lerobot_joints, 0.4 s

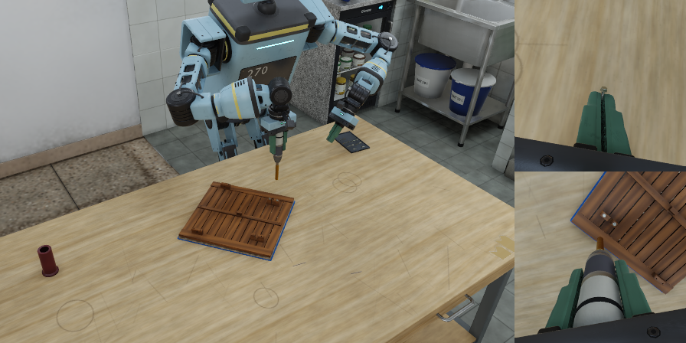R joints 94 44 -68 108 -99 102 60, 475 -214 232, 1 1 -100, 2 -100 -1, 31. L joints 80 64 -93 126 -99 40 -36, 342 151 83, 3 -62 -79, -100 0 -3, 2. Torso joints 457. Base. Camera 1628 -1096 1143, -67 47 -57, 56 83 3
{"right_j1.pos": 94.3, "right_j2.pos": 43.9, "right_j3.pos": -68.4, "right_j4.pos": 107.6, "right_j5.pos": -98.6, "right_j6.pos": 102.5, "right_j7.pos": 59.7, "right_grip.pos": 28, "left_j1.pos": 79.5, "left_j2.pos": 63.5, "left_j3.pos": -92.5, "left_j4.pos": 125.6, "left_j5.pos": -98.9, "left_j6.pos": 39.9, "left_j7.pos": -36.1, "left_grip.pos": 2, "t1.pos": 457.2, "forward.pos": 0.0, "left.pos": 0.0, "turn_left.pos": 0.0}

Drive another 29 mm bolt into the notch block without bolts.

{"right_j1.pos": 102.5, "right_j2.pos": 39.2, "right_j3.pos": -74.8, "right_j4.pos": 108.8, "right_j5.pos": -93.1, "right_j6.pos": 100.9, "right_j7.pos": 67.8, "right_grip.pos": 1, "left_j1.pos": 69.4, "left_j2.pos": 52.3, "left_j3.pos": -81.9, "left_j4.pos": 111.4, "left_j5.pos": -66.7, "left_j6.pos": 28.3, "left_j7.pos": -66.5, "left_grip.pos": 0, "t1.pos": 456.8, "forward.pos": 0.1, "left.pos": -0.1, "turn_left.pos": 0.0}
